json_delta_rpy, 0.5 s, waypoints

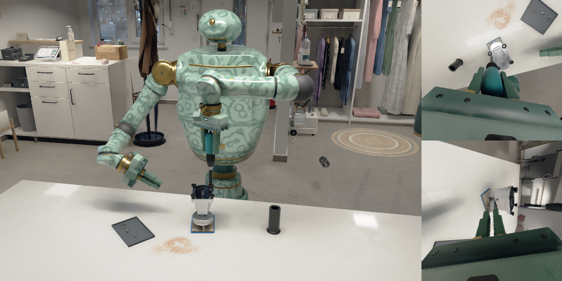R 419 -176 122, -1 88 -48, -11 48 87, 8. L 476 33 297, 0 0 -100, -50 -87 0, 34. Base. Camera 1554 244 735, -92 -18 -35, -19 98 0

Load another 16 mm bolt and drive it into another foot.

{"right": {"position": {"x": 22.9, "y": -12.3, "z": -9.6}, "rotation": {"roll": -18.0, "pitch": -28.5, "yaw": 27.0}}, "left": {"position": {"x": 4.9, "y": 6.3, "z": -7.8}, "rotation": {"roll": -0.1, "pitch": 0.4, "yaw": 0.2}, "grip": 0.22}, "base": {"forward": 0.1, "left": -0.5, "turn_left": 0.0}}
